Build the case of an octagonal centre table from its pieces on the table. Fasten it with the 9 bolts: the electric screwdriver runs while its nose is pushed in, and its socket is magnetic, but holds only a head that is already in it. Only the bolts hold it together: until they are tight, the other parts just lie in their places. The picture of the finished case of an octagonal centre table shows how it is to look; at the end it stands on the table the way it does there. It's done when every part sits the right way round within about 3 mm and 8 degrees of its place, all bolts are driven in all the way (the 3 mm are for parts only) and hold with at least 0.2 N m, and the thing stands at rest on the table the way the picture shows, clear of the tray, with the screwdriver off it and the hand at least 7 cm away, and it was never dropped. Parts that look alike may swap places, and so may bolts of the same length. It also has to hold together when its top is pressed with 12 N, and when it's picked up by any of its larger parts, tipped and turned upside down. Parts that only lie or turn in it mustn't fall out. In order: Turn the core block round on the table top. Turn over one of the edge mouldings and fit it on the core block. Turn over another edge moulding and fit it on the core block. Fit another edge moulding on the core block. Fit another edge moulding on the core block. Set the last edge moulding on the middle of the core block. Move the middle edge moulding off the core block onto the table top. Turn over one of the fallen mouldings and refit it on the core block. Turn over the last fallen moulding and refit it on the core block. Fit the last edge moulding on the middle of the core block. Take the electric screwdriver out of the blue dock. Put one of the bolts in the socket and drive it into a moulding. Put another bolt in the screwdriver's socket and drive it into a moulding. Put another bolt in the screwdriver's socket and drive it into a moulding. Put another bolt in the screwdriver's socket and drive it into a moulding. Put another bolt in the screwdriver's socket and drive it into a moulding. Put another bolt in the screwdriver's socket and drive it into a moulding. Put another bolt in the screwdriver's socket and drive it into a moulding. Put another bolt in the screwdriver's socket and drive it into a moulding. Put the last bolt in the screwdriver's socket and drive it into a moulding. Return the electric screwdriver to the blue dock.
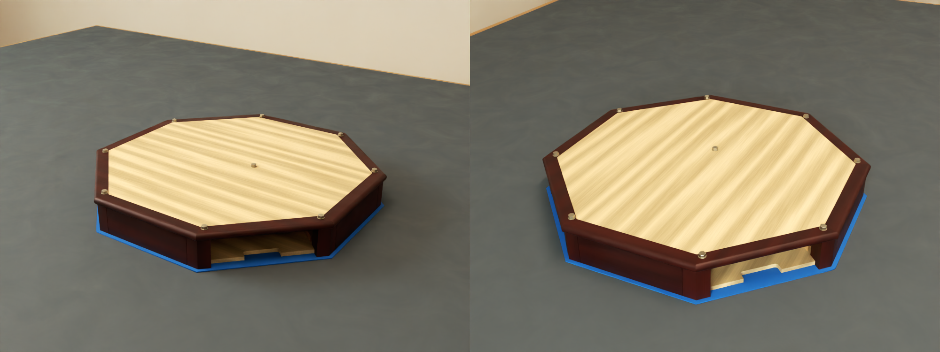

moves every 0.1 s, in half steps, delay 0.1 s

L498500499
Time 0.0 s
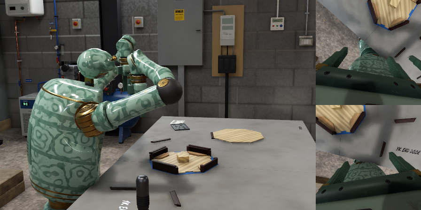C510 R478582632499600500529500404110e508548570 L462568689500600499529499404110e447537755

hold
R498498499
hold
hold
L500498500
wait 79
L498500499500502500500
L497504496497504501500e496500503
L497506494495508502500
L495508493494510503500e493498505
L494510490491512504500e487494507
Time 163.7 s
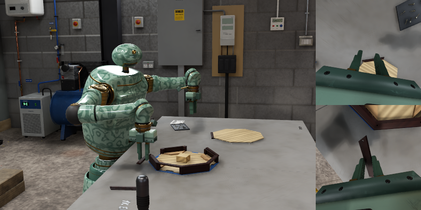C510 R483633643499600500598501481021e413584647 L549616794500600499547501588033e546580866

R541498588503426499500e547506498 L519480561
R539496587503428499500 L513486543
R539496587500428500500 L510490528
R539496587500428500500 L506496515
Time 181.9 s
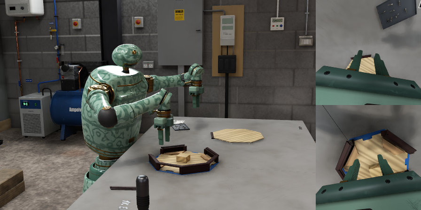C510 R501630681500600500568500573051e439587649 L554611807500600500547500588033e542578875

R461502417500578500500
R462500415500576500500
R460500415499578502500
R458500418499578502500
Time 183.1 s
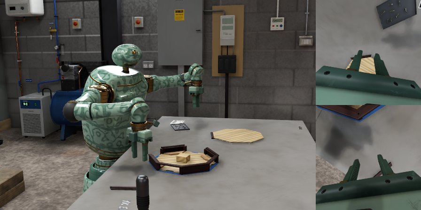C510 R474631626500600501556501417051e406580647 L554612807500600500547500588033e542578875

R461502420497578501500
R462502423498576499500
R465510431500566500500
R470520443499554502500
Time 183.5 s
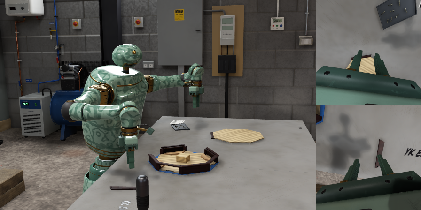C510 R466632609500600502505502400051e405580648 L554611807500600500547500588033e542578875

R479528459497536501500
R489534478498518499500
R498530492498506499500
R501520498
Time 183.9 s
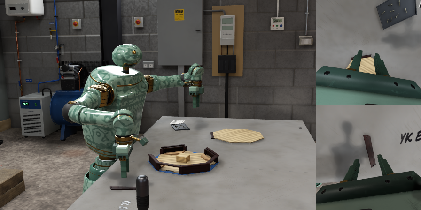C510 R464639605500600501492501400051e406582648 L554611807500600500547500588033e542578875

R499510502
R499502502500500500500
hold
hold
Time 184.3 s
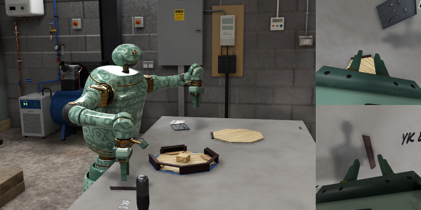C510 R464640605500600501492501400051e406582648 L554612807500600500547500588033e542578875

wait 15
R500500500500500500496
R500504500
R498510499
R497520496500500500496
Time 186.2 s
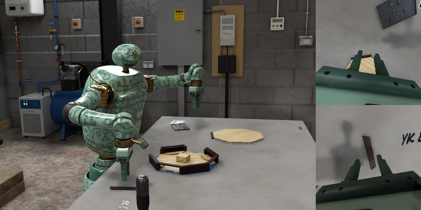C510 R464641605500600501492501400047e406582648 L554612807500600500547500588033e542578875

R497528496
R497532496500500500496
R496530495
R497524496498500499496
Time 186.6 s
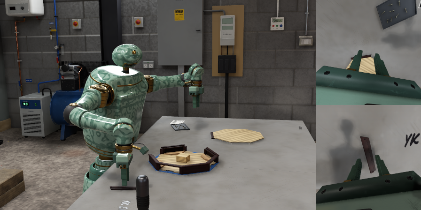C510 R464647604499600501492501400039e407584647 L554612807500600500547500588033e542578875

R501518498
R500512500
R497506501
hold
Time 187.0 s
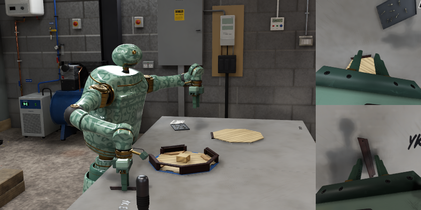C510 R464651603500600500492500400035e407585648 L554612807500600500547500588033e542578875

hold
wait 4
R500498500500500500497
R500498500500500500508
R500500500500500500497
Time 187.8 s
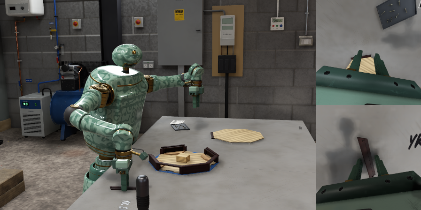C510 R464651603500600500492500400032e407585648 L554612807500600500547500588033e542578875

hold
hold
R499498502
R499498502500500500497
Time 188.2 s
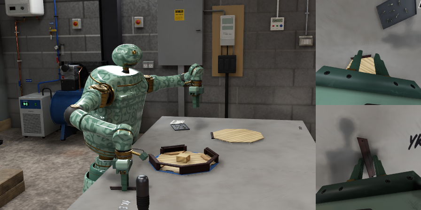C510 R464651603500600500492500400028e408585648 L554612807500600500547500588033e542578875

R500498500500500500496
R500498500500500500497
hold
R499500502500500500497
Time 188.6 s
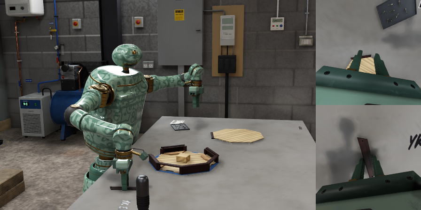C510 R464651603500600500492500400022e408585648 L554612807500600500547500588033e542578875

hold
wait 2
R497498501
R497490501
R499480502
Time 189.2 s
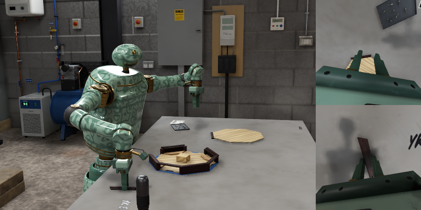C510 R464650603500600500492500400021e407585648 L554612807500600500547500588033e542578875

R500464500
R500448500
R500442500
R500444500
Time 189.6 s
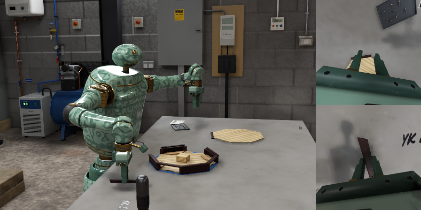C510 R464640603500600500492500400021e406582648 L554611807500600500547500588033e542578875

R500456500
R500470500
R500486500
R500494500
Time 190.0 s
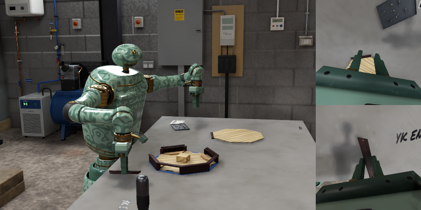C510 R464633603500600500492500400021e407581647 L554612807500600500547500588033e542578875

hold
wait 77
R499500502500500500496
R503500506
R509498516500502500500
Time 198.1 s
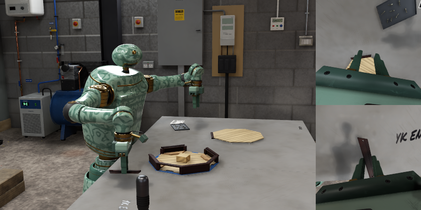C510 R464634604500600500492500400021e407581647 L554612807500600500547500588033e542578875

R521498532500504500500
R534498546500504500500e504494500
R547500560501506498500
R553500570501508498500
